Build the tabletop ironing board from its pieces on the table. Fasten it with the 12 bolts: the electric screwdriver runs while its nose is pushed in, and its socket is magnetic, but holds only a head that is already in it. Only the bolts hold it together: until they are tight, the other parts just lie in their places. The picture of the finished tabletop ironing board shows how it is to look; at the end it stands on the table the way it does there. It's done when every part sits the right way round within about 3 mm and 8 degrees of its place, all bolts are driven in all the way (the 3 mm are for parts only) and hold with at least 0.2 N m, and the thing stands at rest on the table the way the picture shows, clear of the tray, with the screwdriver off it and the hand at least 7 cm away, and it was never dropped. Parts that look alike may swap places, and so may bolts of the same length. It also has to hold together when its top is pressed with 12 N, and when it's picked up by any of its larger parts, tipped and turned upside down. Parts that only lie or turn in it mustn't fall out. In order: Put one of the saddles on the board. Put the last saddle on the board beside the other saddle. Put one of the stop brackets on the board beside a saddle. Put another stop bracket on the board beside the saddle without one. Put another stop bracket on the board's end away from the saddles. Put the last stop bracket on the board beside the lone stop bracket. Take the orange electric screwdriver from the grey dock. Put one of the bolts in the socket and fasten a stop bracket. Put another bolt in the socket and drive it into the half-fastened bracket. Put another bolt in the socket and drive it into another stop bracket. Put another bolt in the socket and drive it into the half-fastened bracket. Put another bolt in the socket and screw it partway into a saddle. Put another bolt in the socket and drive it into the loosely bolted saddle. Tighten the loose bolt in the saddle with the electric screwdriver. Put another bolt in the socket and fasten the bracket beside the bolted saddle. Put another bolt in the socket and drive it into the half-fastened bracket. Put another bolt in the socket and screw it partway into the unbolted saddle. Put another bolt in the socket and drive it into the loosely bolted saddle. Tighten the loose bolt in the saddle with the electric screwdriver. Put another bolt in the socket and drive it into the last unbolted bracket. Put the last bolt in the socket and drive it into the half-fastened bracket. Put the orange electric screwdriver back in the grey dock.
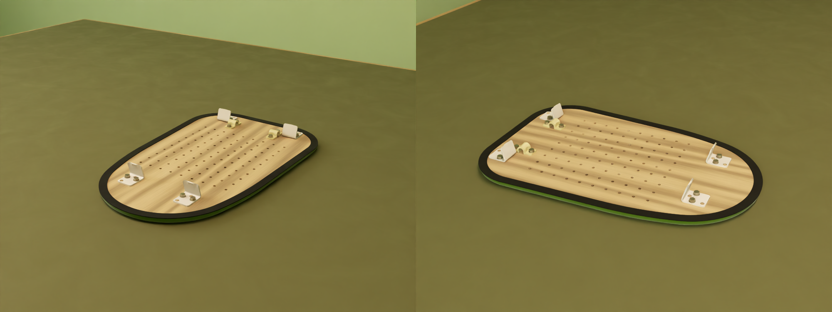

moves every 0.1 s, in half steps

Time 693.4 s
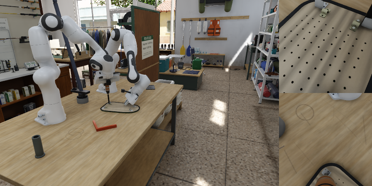C518 R431609626482583552593497537033e359488566 L468648614432571480474502596000e465512678

hold
hold
hold
hold
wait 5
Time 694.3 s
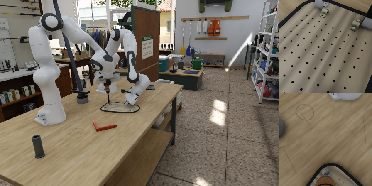C518 R431609626482583552593497536033e359488566 L468648614432571480474502596000e465512678

hold
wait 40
R499502498
R497494499
R497486499
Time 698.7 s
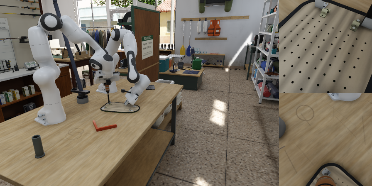C518 R431608626483583553593496536033e358488566 L468648614432571480474502596000e465512678

R497480502
R498466501
R501454497
R502452492 L499502503
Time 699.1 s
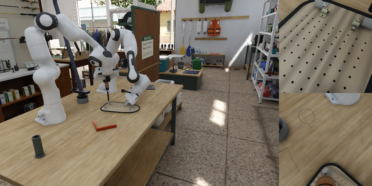C518 R430600626483583552593496536033e352487566 L468648614432571480474502596000e465512678

R504460486 L499490503
R505476488 L510472506
R503490494 L528450512
L544446532502500496514
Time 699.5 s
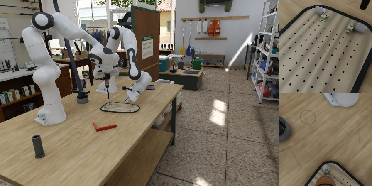C518 R431596624482583552593497537033e347487565 L470642616431570481473500596000e464509680

L549452557504504491500
L546466580505506488500
L544478592503508485500
L542488601504508484500
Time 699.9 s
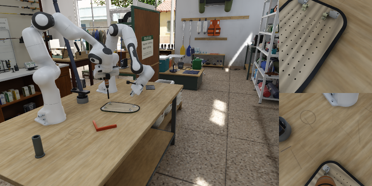C518 R431596624482583553593497536033e347487565 L481634634438577485478500597014e459501689

L541490603506508483500
L541492603505508481500
L542492601503510482500
L542492601503510482500
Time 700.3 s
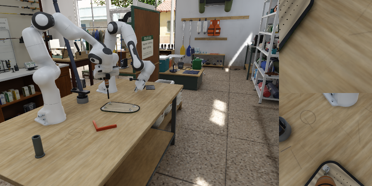C518 R431596624482583553593497536033e347487565 L489632653447584490482501598014e454496698

L540494601505508481500
L541498603505508481500
L541500603503508482500
L541500603502508480500
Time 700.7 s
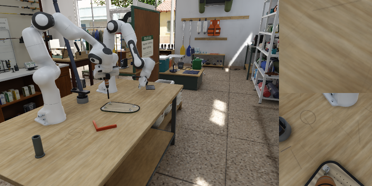C518 R431596624482583553593497536033e347487565 L499631677460591495489501599014e450493705

L540500602502508480500
L540502602503510482500
L540504602503508482500
L541506603502508480500
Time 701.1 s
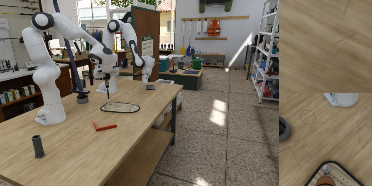C518 R431596624483583553593496536033e347487565 L508632699472596498495501600014e449491712

L539508604502508480500
L541510603502508480500
L540512602502508480500
L540514601501508478500
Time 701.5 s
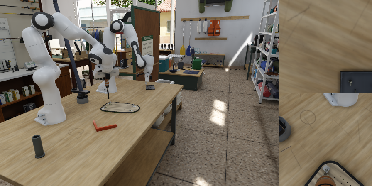C518 R431596624483583553593496536033e347487565 L515633718484599500501500600014e451492716

L539516600500508479500
L537520592501506481500
L535526584500506484500
L528532565502504487500
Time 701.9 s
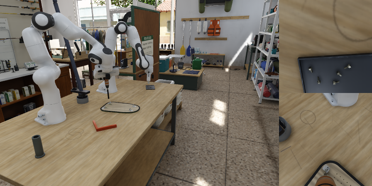C518 R431596624483583553593496536033e347487565 L523637737497600499506501600014e459495720

R502498499 L517540541502502492500
L508542518
L501540506
L503526501
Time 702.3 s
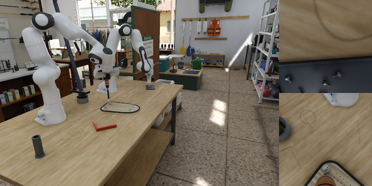C518 R431596624482583553593497537033e347487565 L525646743500600500507500600014e468501722

L502512499
hold
hold
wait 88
L500502500
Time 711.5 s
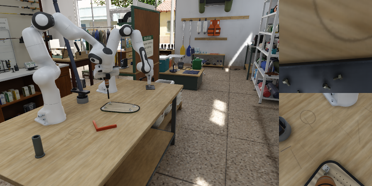C518 R431596624482583553593497536033e347487565 L525647743500600500507500600014e470502722

L500506500
L501512502
L501512502
L501508502
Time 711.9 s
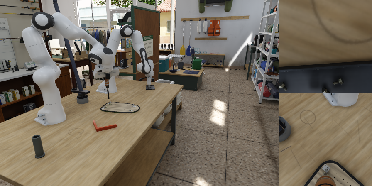C518 R431596624483583553593497536033e347487565 L525649743500600500507500600014e472503723

L502504499
L500506500
hold
L500504500
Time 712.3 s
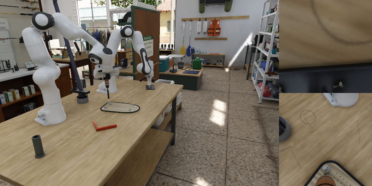C518 R431596624482583553593497536033e347487565 L525650743500600500507500600014e473504723

hold
L500504500
L500502500
hold
